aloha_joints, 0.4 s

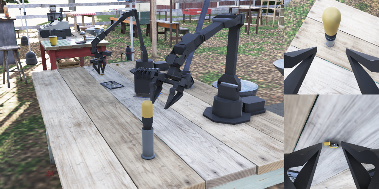R joints -13 11 117 9 62 31, 375 -511 24, -14 17 -97, -76 -66 -1, 41. L joints -21 -2 108 1 42 -1, 475 627 174, 50 18 -85, 35 -94 1, 62. Camera 897 1484 525, -36 -88 -31, -92 39 -2
[-0.368, -0.037, 1.887, 0.023, 0.738, -0.025, 0.94, -0.219, 0.201, 2.046, 0.158, 1.080, 0.549, 0.63]

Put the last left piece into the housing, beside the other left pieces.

[-0.368, -0.037, 1.887, 0.023, 0.738, -0.025, 0.94, -0.219, 0.211, 2.060, 0.164, 1.057, 0.542, 0.63]
